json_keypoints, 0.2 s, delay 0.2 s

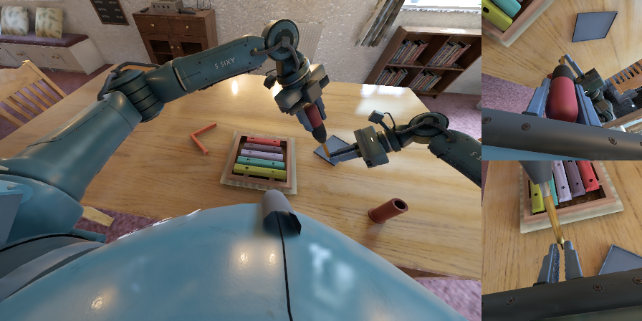R 470 -224 98, 0 72 -69, 100 0 0, 10. L 469 -118 230, -4 -60 -80, 63 -64 45, 35. Base. Camera 103 13 503, 59 11 -80, 18 -98 0
{"right": {"points": [470.0, -310.1, 181.4, 455.1, -223.7, 98.1, 484.7, -223.7, 98.1]}, "left": {"points": [473.8, -45.9, 325.5, 486.0, -135.8, 242.3, 451.2, -100.6, 217.5]}, "base": [0.0, 0.0, 0.000]}

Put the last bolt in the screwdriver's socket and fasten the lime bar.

{"right": {"points": [470.5, -324.3, 181.2, 455.5, -237.9, 97.9, 485.3, -237.9, 97.9]}, "left": {"points": [472.0, -34.0, 338.2, 472.5, -111.9, 246.4, 460.2, -98.8, 237.4]}, "base": [0.1, -0.2, 0.000]}
